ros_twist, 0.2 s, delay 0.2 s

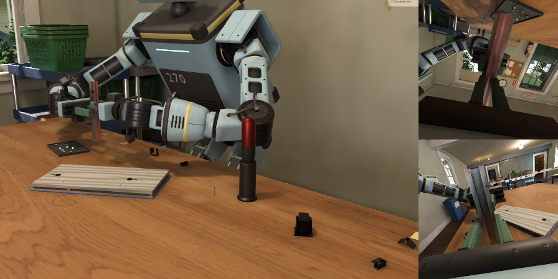R 481 -18 135, 0 100 0, 100 0 1, 29. L 480 6 161, 0 -100 0, 100 0 0, 15. Base. Camera 1190 1173 409, -69 -68 -26, -70 71 0

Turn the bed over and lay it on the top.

right_twist: {linear: {x: 0.000, y: 0.000, z: 0.000}, angular: {x: 0.00, y: 0.00, z: 0.00}}
right_gripper: {position: 0.044}
left_twist: {linear: {x: 0.000, y: 0.000, z: 0.000}, angular: {x: 0.00, y: 0.00, z: 0.00}}
left_gripper: {position: 0.000}
cmd_vel: {linear: {x: 0.000, y: 0.000}, angular: {z: 0.00}}
